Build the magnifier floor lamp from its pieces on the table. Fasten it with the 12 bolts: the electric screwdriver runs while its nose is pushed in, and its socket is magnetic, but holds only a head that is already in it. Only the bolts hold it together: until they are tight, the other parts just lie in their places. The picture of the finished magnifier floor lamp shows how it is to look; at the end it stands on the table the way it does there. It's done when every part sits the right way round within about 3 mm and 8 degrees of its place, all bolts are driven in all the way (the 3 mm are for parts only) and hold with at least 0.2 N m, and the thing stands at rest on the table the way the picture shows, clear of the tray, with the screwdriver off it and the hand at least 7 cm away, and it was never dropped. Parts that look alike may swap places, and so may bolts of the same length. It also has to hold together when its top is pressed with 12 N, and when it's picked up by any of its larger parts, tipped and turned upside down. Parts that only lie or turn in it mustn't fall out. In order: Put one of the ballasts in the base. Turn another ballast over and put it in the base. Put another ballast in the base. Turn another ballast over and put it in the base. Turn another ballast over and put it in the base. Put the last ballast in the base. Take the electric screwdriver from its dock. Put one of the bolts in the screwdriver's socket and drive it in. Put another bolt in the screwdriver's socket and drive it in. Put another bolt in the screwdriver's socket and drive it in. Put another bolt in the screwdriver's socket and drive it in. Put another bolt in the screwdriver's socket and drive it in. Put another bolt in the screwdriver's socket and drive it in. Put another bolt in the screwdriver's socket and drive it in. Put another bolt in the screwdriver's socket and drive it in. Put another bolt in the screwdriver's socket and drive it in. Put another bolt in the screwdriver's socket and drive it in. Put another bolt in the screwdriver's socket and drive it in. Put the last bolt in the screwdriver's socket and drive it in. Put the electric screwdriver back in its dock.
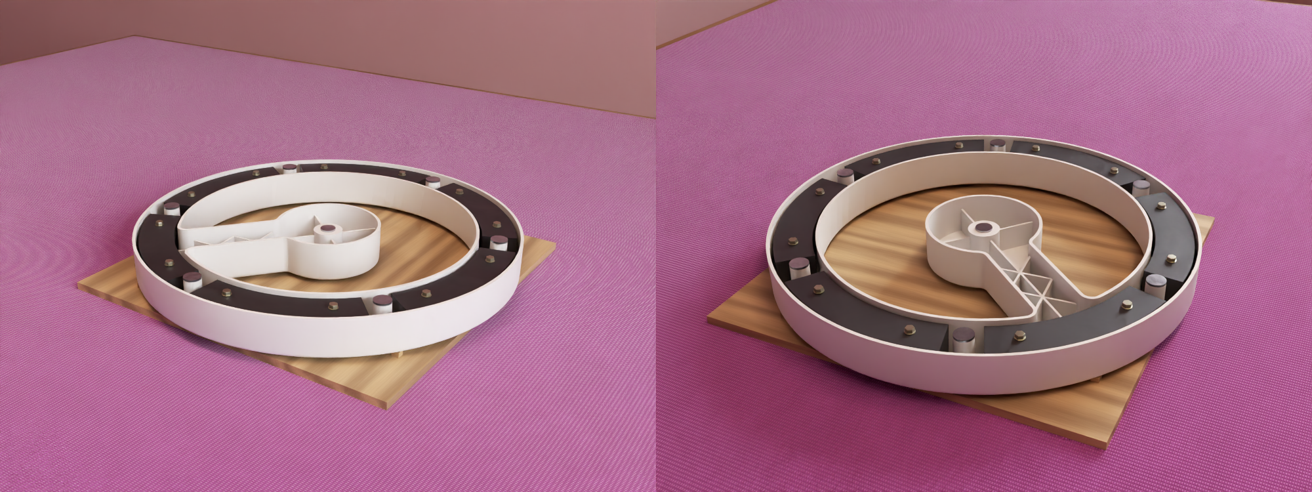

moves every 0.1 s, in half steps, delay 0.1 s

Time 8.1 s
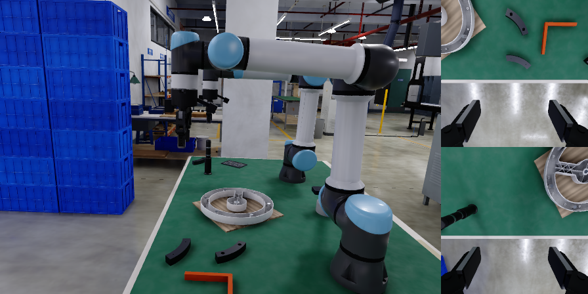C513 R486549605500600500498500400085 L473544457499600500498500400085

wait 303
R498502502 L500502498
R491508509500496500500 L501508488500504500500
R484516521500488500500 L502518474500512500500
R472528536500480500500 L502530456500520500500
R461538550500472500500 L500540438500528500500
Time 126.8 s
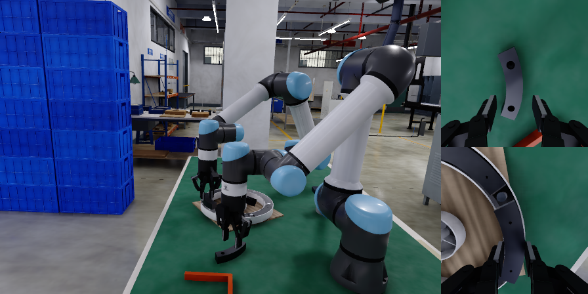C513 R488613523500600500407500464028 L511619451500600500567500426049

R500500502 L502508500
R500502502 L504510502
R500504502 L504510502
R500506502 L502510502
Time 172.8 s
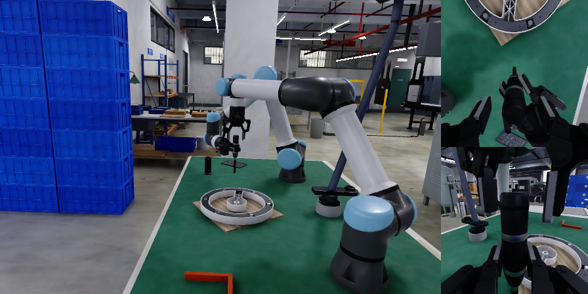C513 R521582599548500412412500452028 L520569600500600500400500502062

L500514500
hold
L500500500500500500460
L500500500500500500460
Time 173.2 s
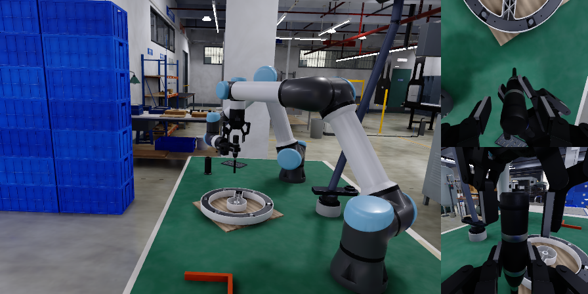C513 R521582599548500412412500452028 L520571600500600500400500502061

L500500500500500500460
L500500500500500500467
hold
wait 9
R500500500500500500524
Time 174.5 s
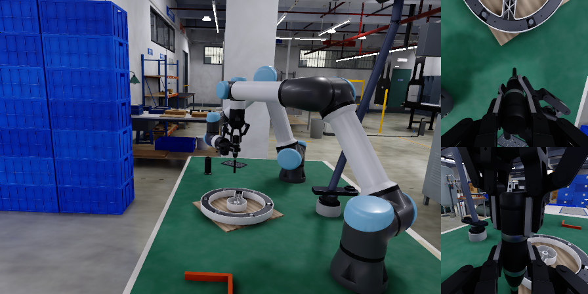C513 R521582599548500412412500452028 L520571600500600501400500502029

hold
hold
hold
hold
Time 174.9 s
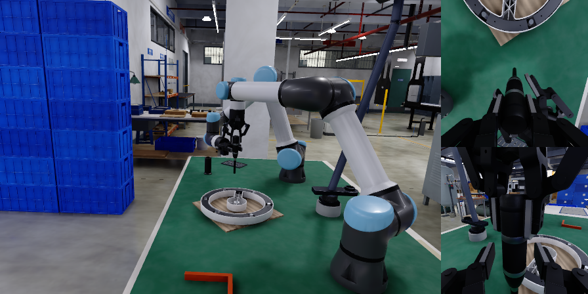C513 R521582599548500412412500452053 L520571600500600500400500502029

hold
R498502504
R492504517
R485504533502500500500 L500498498
R481504550508504499500 L501496492
R484508567518510500500 L504494480
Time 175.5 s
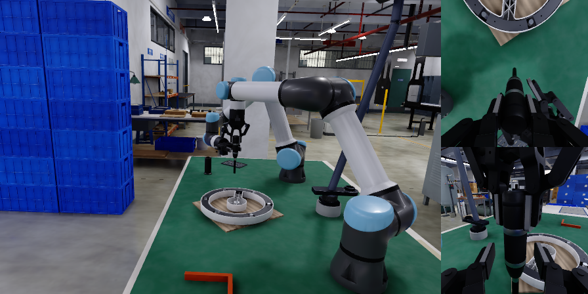C513 R519583604548501412412501452053 L520571600500600500400500502029

R490514581530516499500 L504488460
R497518592538520498500 L504478440
R507522597545524496500 L503464422
R516524600549526497460 L503458408
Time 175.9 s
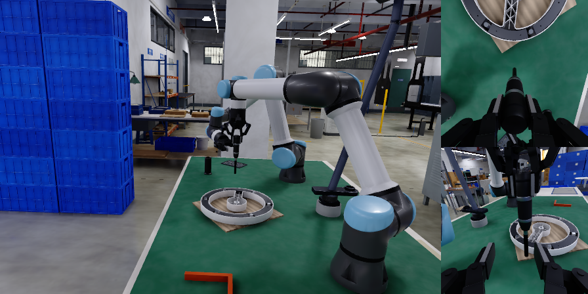C513 R517586623536521409407512466053 L521568590500600501400500502029

R520524606550526499460 L497454401
R520522610549524497460 L497458405
R516524610551524497489 L497464423
R512524608551524497500 L499474446
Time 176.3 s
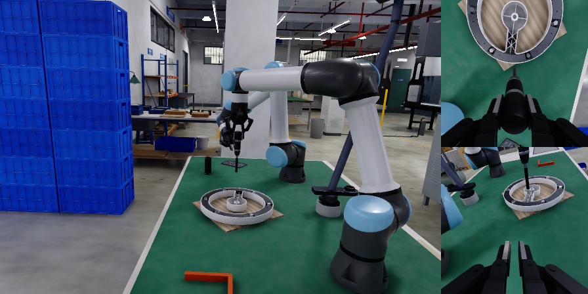C513 R521590644521548415403522488010 L521560571500600501400500502029

R516524608551524497500 L501484468
R518524608551524497500 L499490486
R518524606551526497500
R516520606551526497500
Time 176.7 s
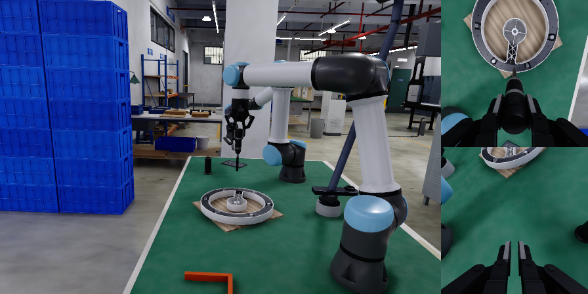C513 R524596670507577437404523518009 L521556563500600501400500502029

R516518608551524495500
R516518610553524495500
R516522604553526497500
R513526596551526497500
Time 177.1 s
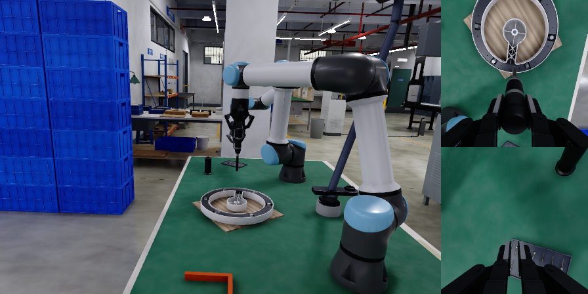C513 R528600690501593463410517540009 L521556563500600500400500502029

R511532577545522496500
R511536557536518497500
R507532535526512499500
R502524516516506500500
